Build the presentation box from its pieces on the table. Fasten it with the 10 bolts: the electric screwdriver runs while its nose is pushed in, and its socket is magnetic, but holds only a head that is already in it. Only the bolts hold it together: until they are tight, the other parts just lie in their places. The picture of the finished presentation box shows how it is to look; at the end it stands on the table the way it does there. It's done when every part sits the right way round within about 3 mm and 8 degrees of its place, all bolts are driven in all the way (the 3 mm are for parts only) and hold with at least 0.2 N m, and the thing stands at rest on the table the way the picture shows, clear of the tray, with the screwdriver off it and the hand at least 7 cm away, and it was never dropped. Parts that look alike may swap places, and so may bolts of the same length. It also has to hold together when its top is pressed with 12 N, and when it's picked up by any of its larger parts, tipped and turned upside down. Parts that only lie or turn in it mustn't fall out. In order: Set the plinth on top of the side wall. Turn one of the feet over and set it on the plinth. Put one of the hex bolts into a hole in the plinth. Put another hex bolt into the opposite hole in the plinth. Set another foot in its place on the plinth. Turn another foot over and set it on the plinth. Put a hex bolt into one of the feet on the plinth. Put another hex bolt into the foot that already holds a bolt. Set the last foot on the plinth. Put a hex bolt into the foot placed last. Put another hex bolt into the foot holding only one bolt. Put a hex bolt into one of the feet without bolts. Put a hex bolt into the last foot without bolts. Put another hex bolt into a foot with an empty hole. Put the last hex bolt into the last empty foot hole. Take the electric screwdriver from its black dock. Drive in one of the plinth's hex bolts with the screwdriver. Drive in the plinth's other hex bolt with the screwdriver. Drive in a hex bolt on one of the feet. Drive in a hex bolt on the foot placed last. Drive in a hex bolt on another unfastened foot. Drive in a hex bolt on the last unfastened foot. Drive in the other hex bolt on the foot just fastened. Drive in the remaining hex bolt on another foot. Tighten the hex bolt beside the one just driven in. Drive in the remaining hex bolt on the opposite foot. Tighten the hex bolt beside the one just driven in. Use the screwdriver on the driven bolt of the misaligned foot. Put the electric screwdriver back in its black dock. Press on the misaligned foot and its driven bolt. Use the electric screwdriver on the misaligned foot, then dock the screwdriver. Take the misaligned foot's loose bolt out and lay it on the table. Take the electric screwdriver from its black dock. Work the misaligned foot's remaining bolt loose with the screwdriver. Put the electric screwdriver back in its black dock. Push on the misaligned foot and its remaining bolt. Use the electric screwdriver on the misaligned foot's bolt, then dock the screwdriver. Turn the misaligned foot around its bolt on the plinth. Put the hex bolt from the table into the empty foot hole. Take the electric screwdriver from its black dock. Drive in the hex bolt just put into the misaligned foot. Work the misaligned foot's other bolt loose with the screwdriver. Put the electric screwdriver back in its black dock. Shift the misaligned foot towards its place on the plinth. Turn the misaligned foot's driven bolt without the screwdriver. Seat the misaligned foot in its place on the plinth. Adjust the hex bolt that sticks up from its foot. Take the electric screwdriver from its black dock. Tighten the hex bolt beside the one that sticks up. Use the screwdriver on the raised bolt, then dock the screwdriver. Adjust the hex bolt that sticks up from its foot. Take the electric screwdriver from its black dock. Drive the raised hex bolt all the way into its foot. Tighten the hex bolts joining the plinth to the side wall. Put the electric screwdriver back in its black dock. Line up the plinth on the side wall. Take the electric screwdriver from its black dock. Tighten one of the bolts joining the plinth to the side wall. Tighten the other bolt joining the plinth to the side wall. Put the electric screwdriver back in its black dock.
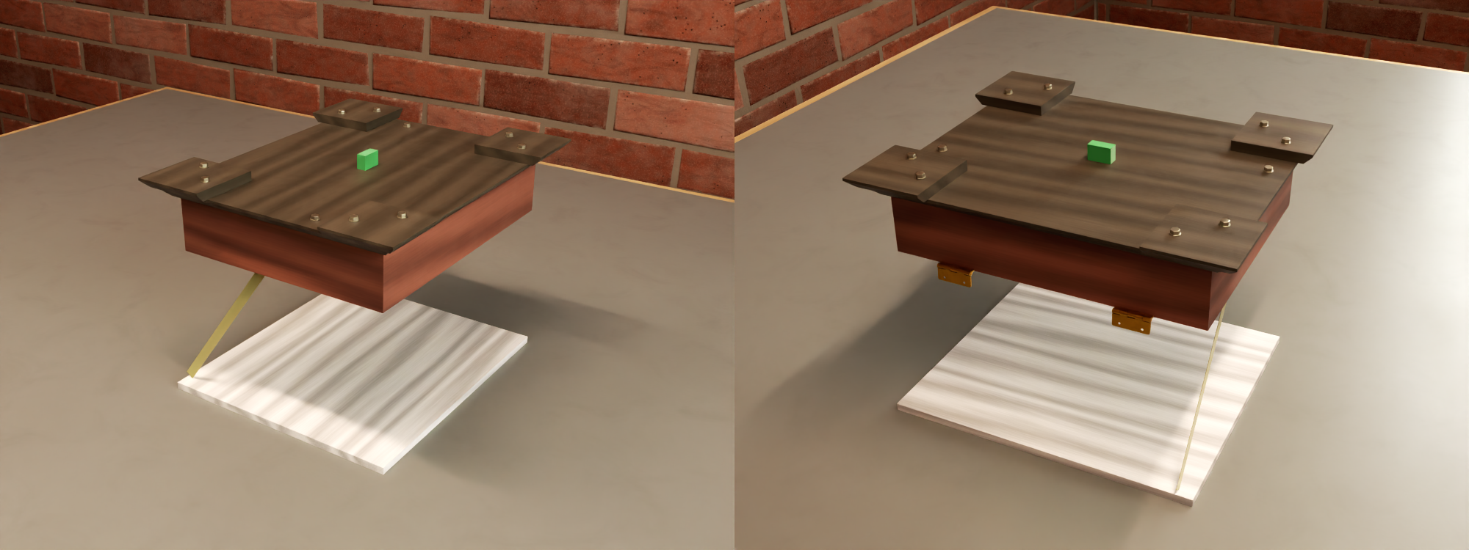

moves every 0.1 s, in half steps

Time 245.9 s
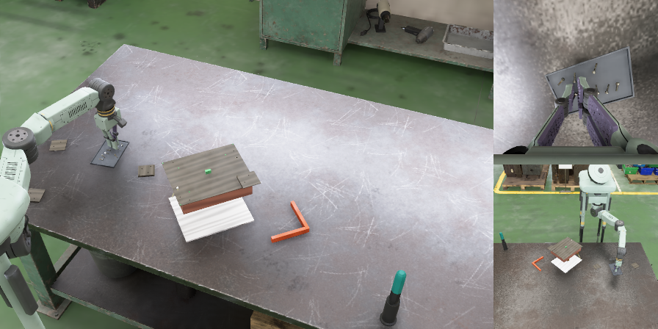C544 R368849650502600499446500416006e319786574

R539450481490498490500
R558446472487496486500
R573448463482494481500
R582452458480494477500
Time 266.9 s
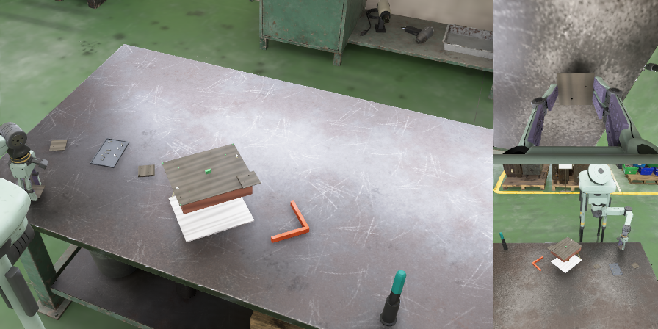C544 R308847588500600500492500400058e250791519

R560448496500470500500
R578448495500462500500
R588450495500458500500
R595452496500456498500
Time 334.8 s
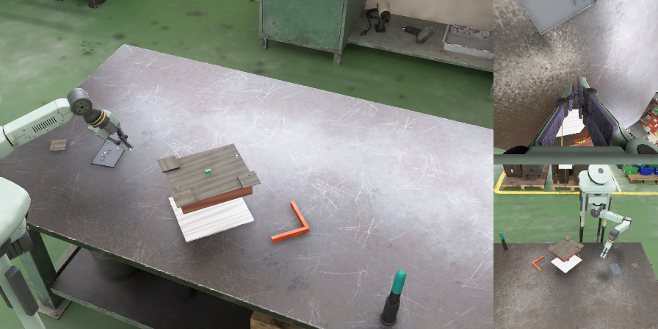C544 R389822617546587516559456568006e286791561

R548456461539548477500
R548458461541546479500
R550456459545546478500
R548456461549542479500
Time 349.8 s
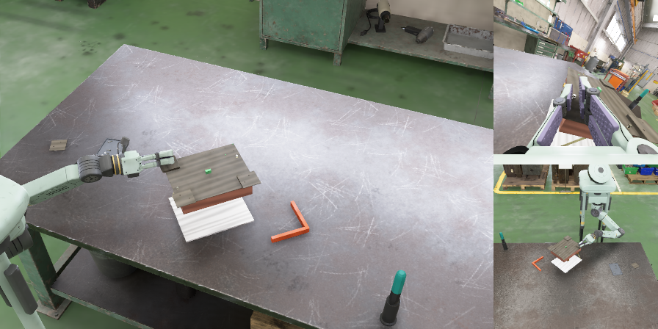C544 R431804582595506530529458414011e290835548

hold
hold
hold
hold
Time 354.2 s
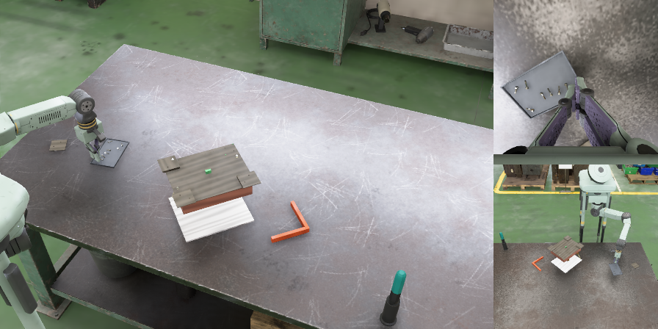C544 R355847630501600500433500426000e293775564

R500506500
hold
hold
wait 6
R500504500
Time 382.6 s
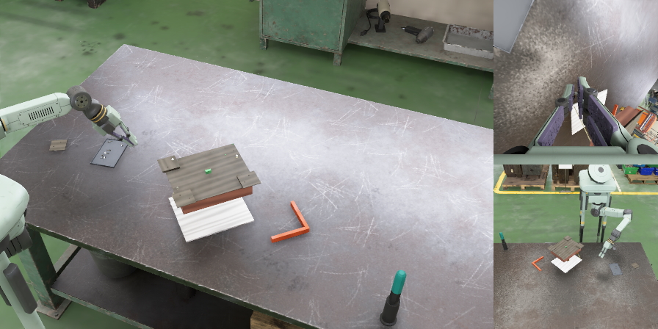C544 R394819618557582511578443525006e285770559

R549450443540544471500
R547450443542540473500
R549448441546540474500
R549448441548538473500
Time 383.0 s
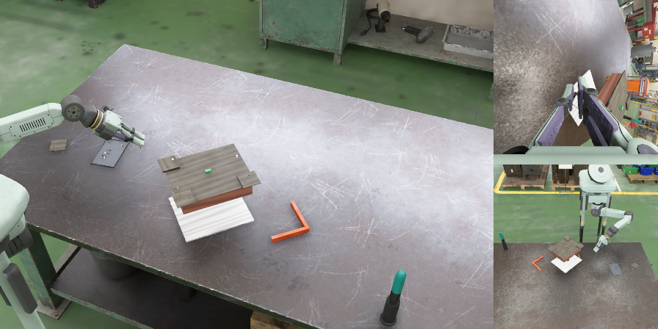C544 R402810607573567513569428489006e278779555

R549452441550534473500
R547456441550530473500
R548466439552528475500
R552474438555524476500
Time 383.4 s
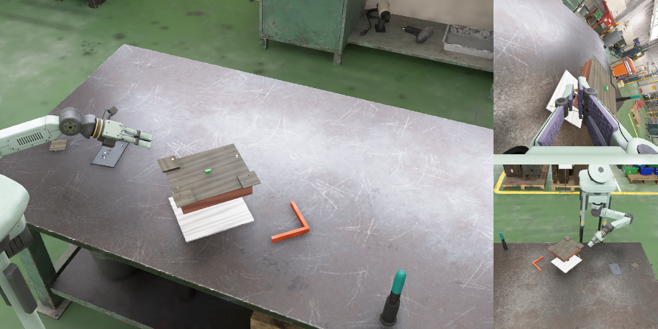C544 R413799593588544516545431444006e275788554

R554486436555520476500
R554494434555518476500
R546504439549514479500
R540510449544512482500
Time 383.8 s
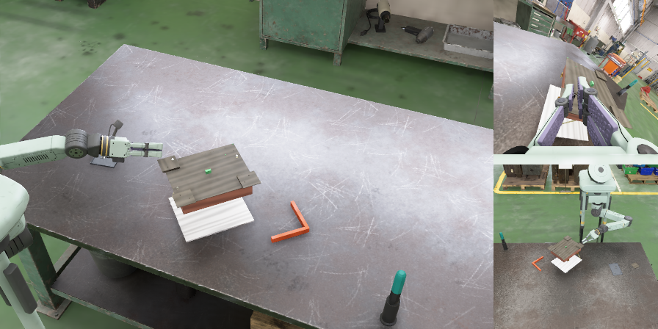C544 R424797580596523517526452416006e277797554

R528514465530508487500
R519516479519504491500
R509516490510502496500
R502512498
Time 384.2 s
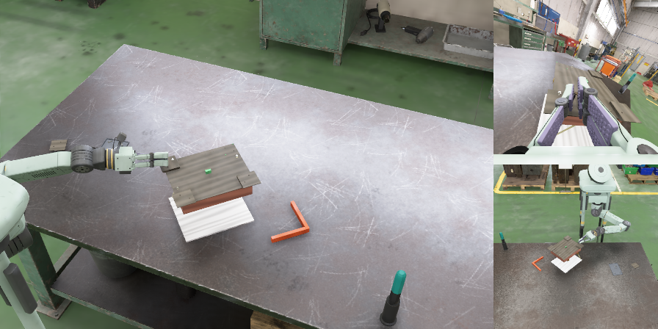C544 R428800575598513516520465409006e280810554

hold
hold
R500500500
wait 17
R500502500
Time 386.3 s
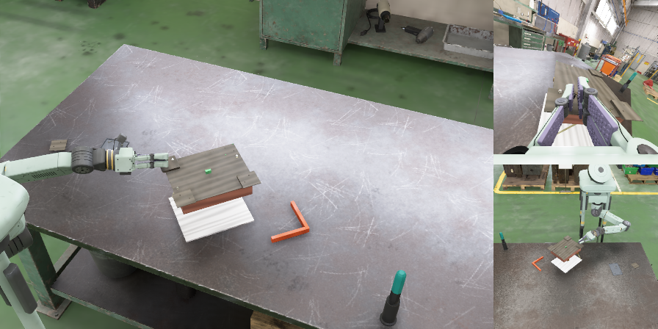C544 R428801575598514516520465408006e280810554

R500506500502500500500
R500508500
R500508500502500500500
R500506500
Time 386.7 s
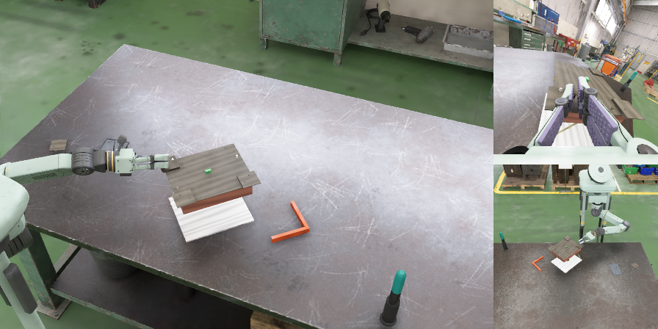C544 R428802575598513516520466408006e280811553

R500504500
R500504500
R500504500
R500504500
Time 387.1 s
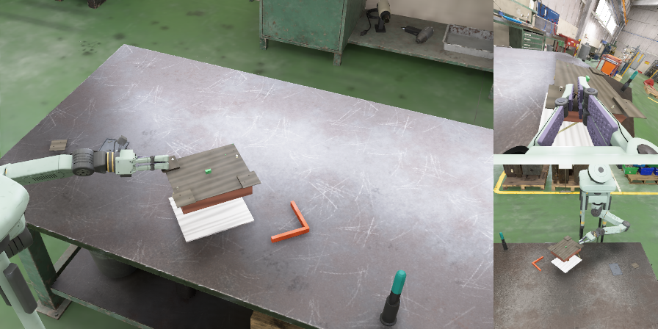C544 R428803575598513516520466408006e280812553

R500504500
hold
hold
hold
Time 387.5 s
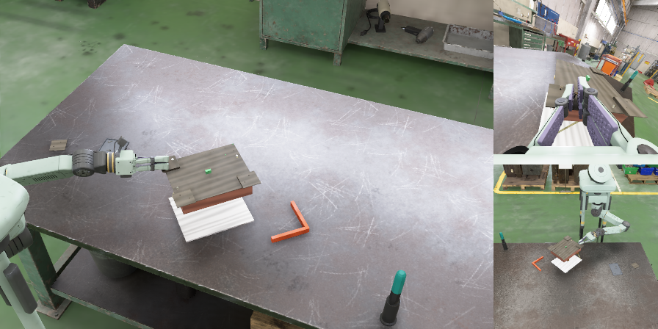C544 R428804575598513516520466408006e280812553

hold
hold
hold
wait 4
R500502500
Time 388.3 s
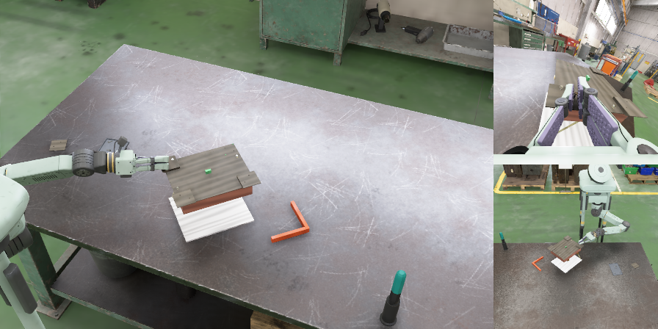C544 R428804575598513516520466408006e280812553

hold
R500502500
hold
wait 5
R500500500500500500515
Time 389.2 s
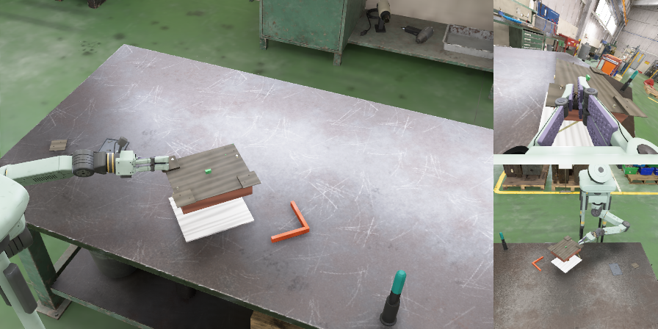C544 R428804575598513516520466408006e280812553

R500500500500500500505
hold
hold
hold
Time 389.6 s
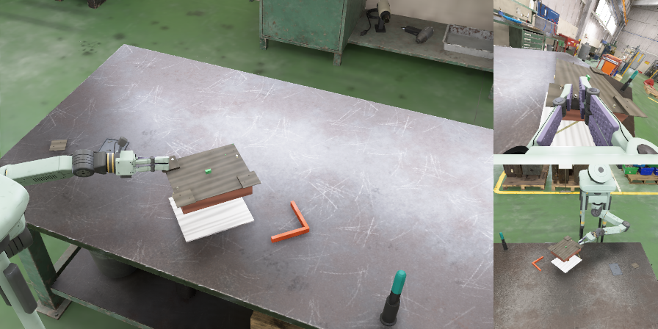C544 R428804575598513516520466408011e280812553

hold
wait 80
R500496500
R500490500
R500482500
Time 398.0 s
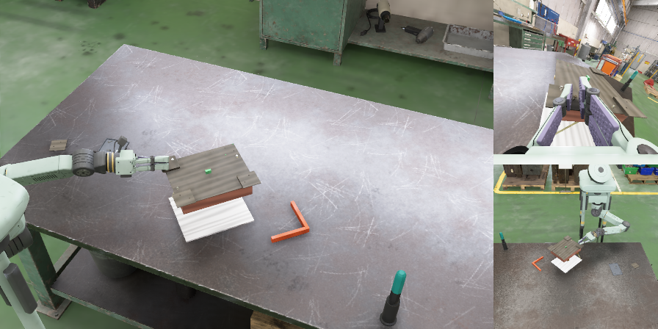C544 R428803575598513516520466408011e280812553

R500476500e499476508
R500472500
R500476500
R500482500
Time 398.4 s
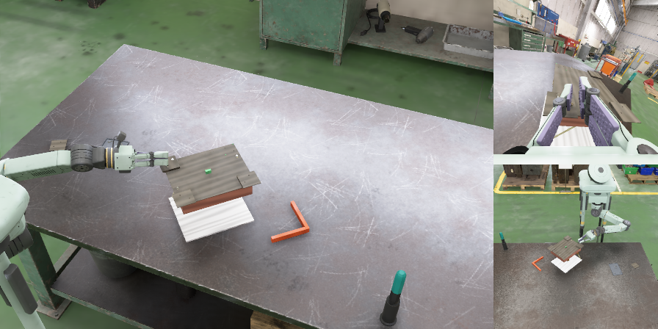C544 R428799575598513516520466408011e280807555

hold
hold
hold
hold
B502500500
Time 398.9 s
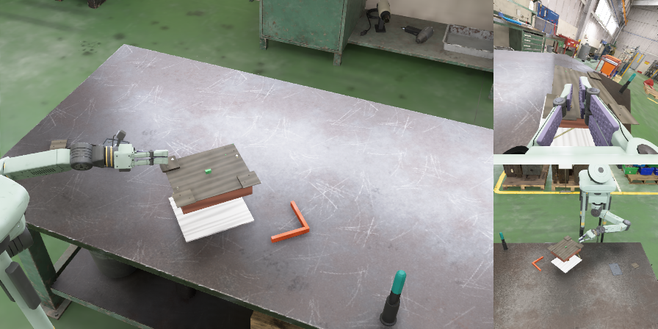C544 R428797575598513516520466408011e280807555

B511500500
B526500500
B539500500
B543501500
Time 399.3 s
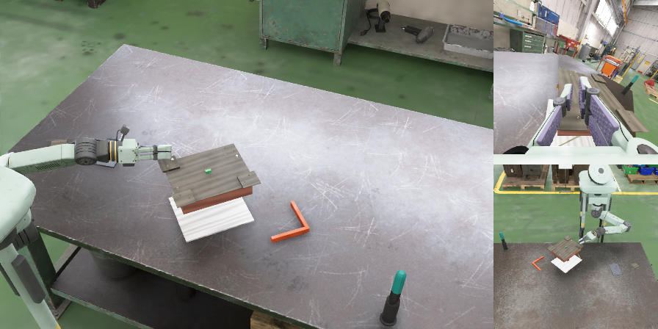C544 R431797583598513516520466408011e283807563

B534501500
hold
hold
hold
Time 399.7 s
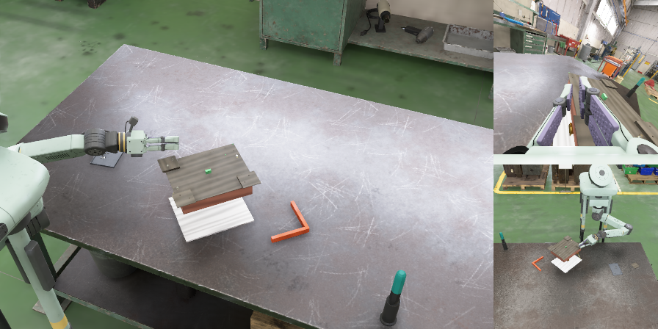C544 R435797591598513516520466408011e286807571

hold
hold
hold
hold
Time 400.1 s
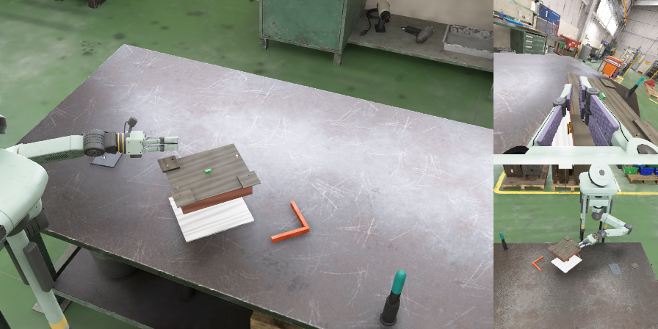C544 R434797591598513516520466408011e286807571

hold
hold
hold
hold
R500500500500500500540
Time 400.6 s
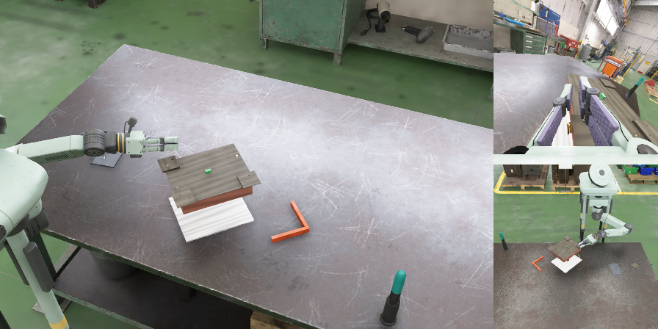C544 R434797591598513516520466408011e286807571

R492502503500500502540
R483506509501500506540
R465514518502502514540
R448520527501502520540e455362475
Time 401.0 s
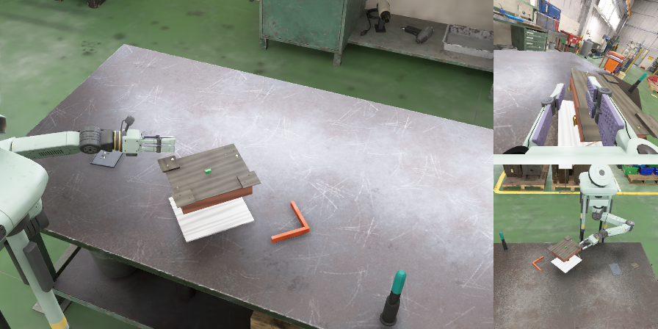C544 R429799594597519516521468408042e282798569

R435524537502500522536e457386465
R432526540502500524500e463456464
R429530538502502526500
R421530538503504528500
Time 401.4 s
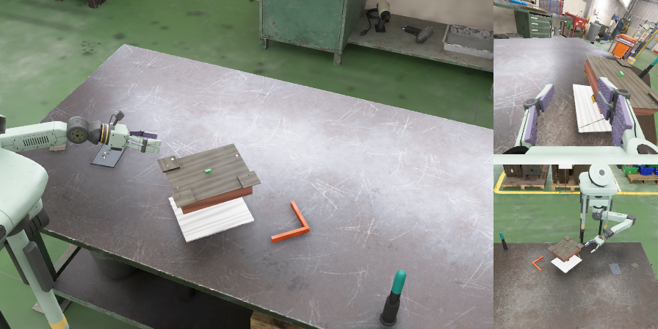C544 R415805602592535516526474407074e274786562

R410532544503504530500
R407534546503506532500
R407536546502506534500
R408536546501506532500
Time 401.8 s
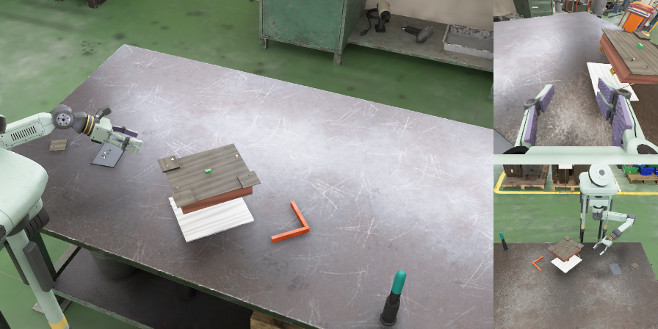C544 R396812611583554513527482405074e269789556

R409536548501504532500
R407536550502504534500
R407534548502506534500
R407536548502506534500
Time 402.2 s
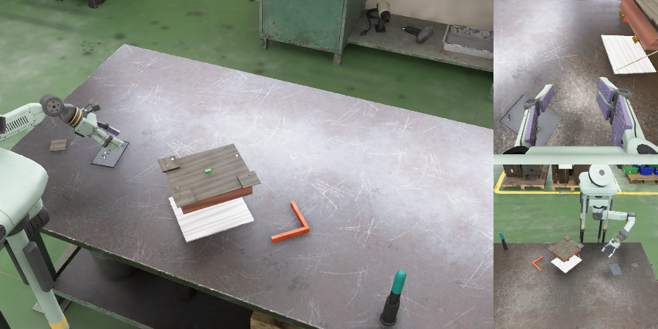C544 R377819621570571511526489404074e268785554

R407536550502506534500
R405538551500506535500
R407536548500508533500
R407536546500508533500
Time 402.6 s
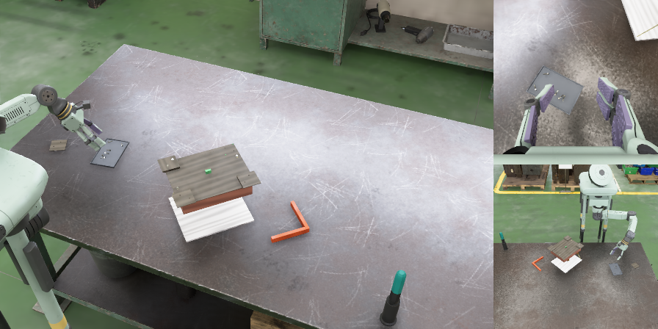C544 R358826631553584508522495403074e269780555

R407534546500508535500
R405534549500506535500
R409534548500506533500
R407534548498508533500
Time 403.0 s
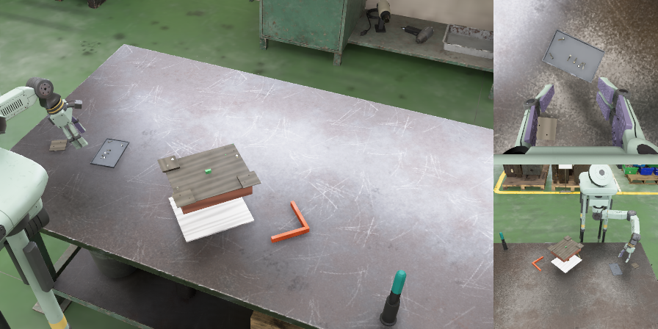C544 R339833640533594505517499402074e272776559

R407534548498508533500
R405536549498508535500
R410534546498508533500
R420530542497508529500
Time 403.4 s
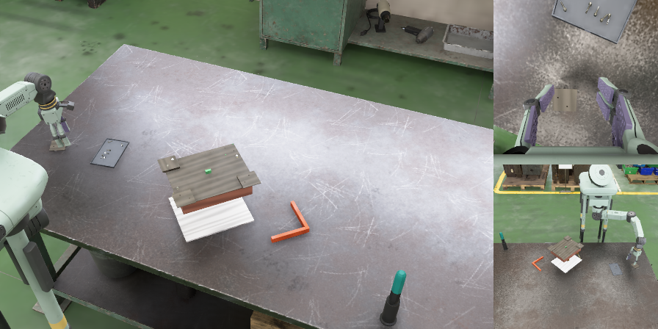C544 R320840650512599501511500401074e278774565

R427526537498506525500
R448518525499504518500
R468512516500504512500
R487506508501502508500
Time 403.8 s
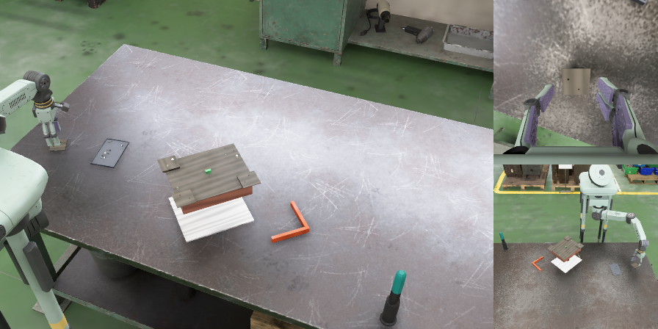C544 R311843655501600500507499400074e283775569

hold
hold
hold
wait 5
R500504500
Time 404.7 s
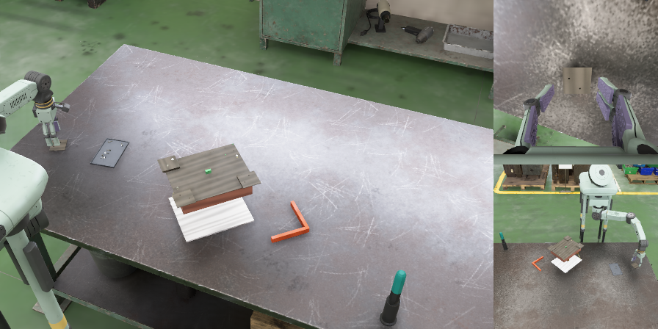C544 R311844655500600500508500400074e283775569

R500512500
R502522500
R504532497
R504534497
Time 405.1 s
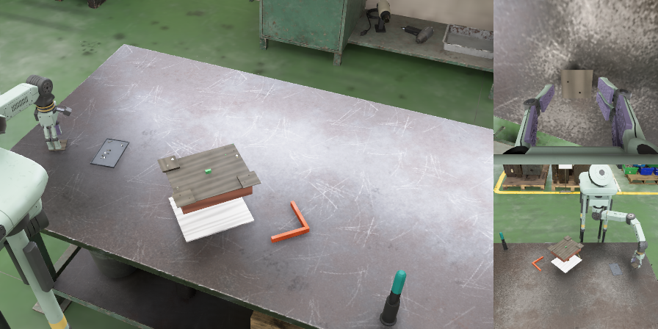C544 R311848655500600500508500400074e283777569

R500530498
R500522500
R500514500
hold
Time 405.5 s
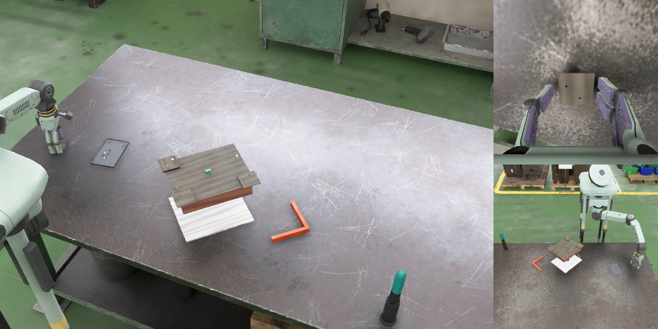C544 R311853654500600500508500400074e282779570

hold
R500500500500500500476
hold
hold
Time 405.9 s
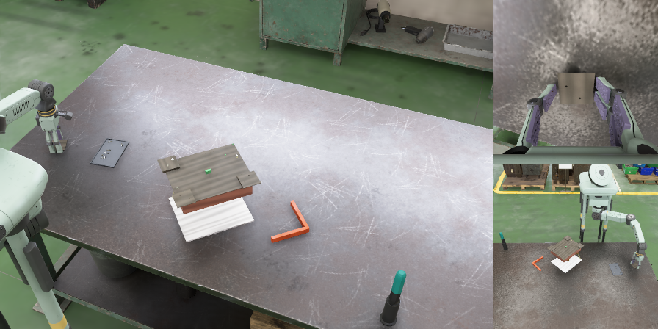C544 R311853654500600500508500400067e282779570

hold
hold
hold
hold
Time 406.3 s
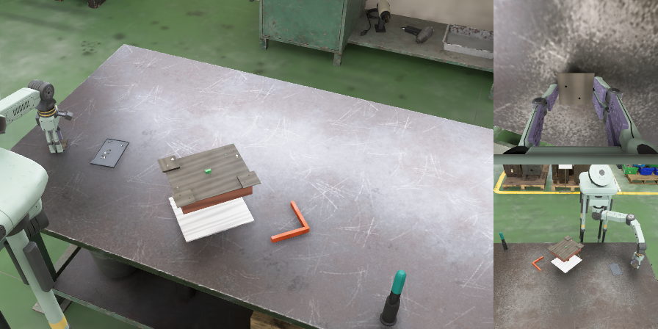C544 R311853654500600500508500400058e283779570

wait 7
R500496500
R500490500
R504480497500498500500
R513468496500496500500
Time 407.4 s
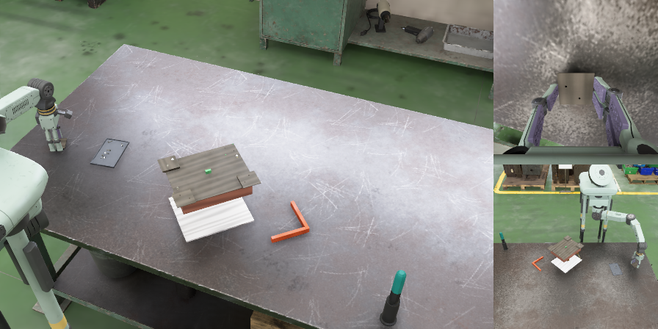C544 R312850654500600500509500400058e282778569

R527458491500492500500
R548454486500484500500
R567452478500478500500
R585456473500474500500
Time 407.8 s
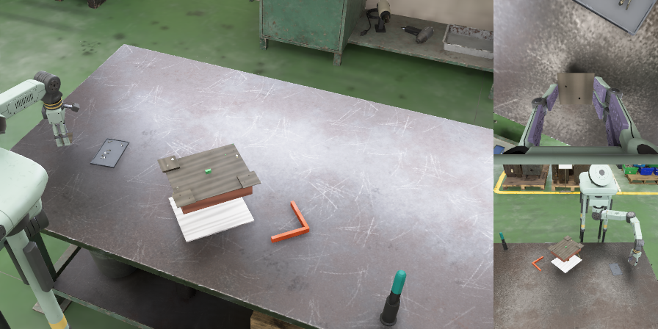C544 R322841651500600501520501402058e283772569

R592462470500470498500
R598464469498468498500
R598464469498468498500
R596464469500470500500
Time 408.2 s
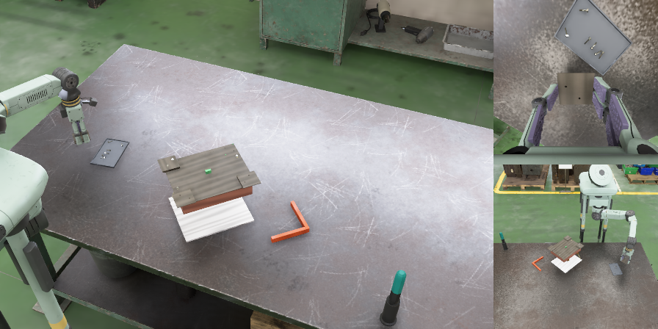C544 R342833644500600500542500409058e288766571

R596464469500468500500
R598462469500468500500
R596464469500470498500
R598464469500470498500e542488521
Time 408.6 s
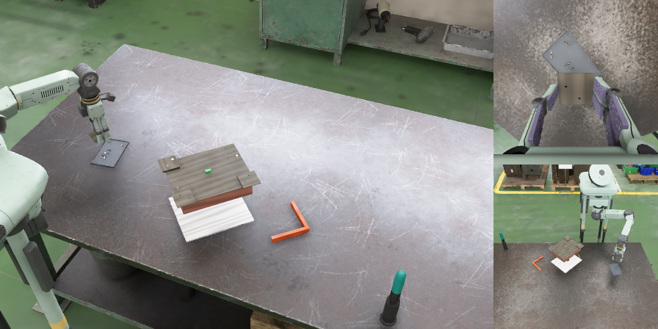C544 R360826638500600501559500419058e296759574

R597466471500468498500
R597466473500468500500e551500526
R598464471500468500500e554506529
R596466469500470500500
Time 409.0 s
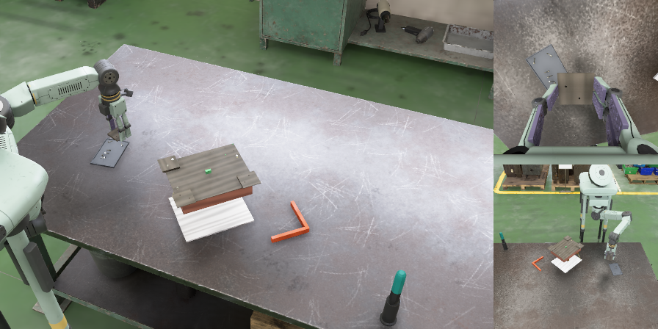C544 R382818631500600500577500437058e306759579

R596464469500470498500
R594464470500468498500
R596464469500468500500e568500519
R598464469500468500500
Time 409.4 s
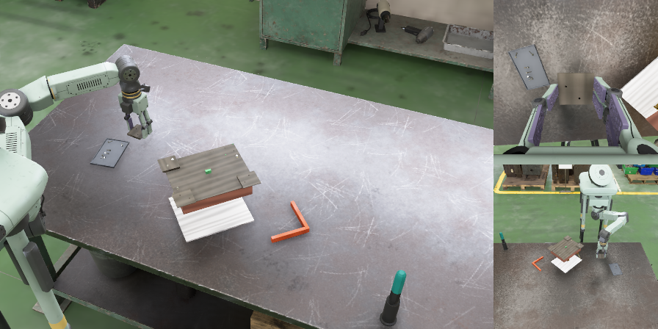C544 R400811625500600500588500453058e320756583

R596466469500470500500
R598464471500470500500e582484506
R598466471500470498500
R600468471500468498500
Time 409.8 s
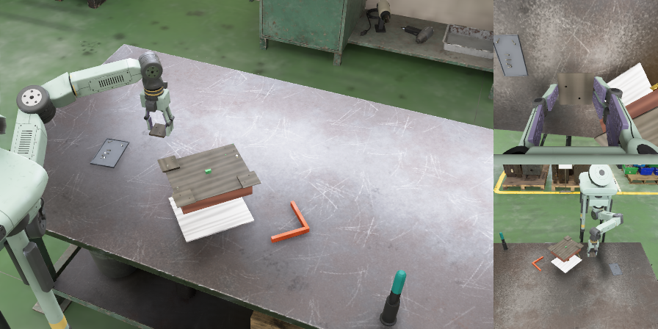C544 R422804619500600500597500476058e337754584

R598468469500468500500
R598472469500470500500
R602478468502468500500
R602488468502468500500
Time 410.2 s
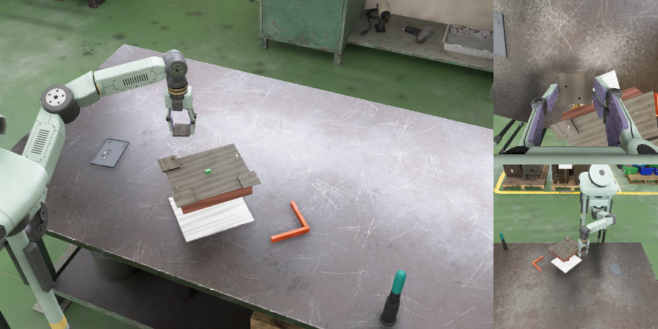C544 R443798612499600499600501499058e356751582

R604492466502468498500
R602498468502470498500
R600500469502470498500
R600502469500470500500
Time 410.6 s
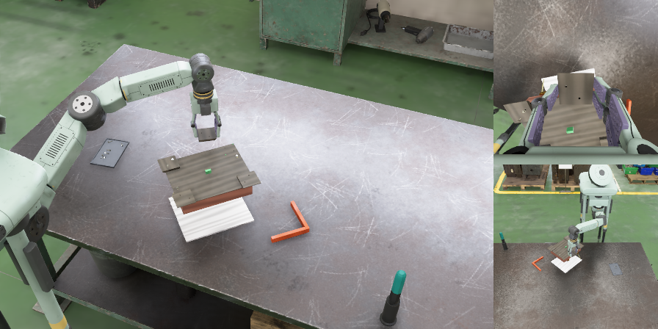C544 R461798606500600500598500518058e377753575

R595506472502472500500
R579514476502476500500
R560520482502482498500
R539524489502488498500
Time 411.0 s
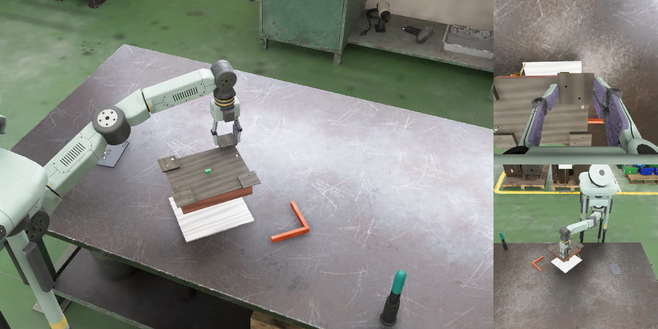C544 R479801600500600500593500536058e397758565

R522522496
R508516499500498500500
R502510500
hold
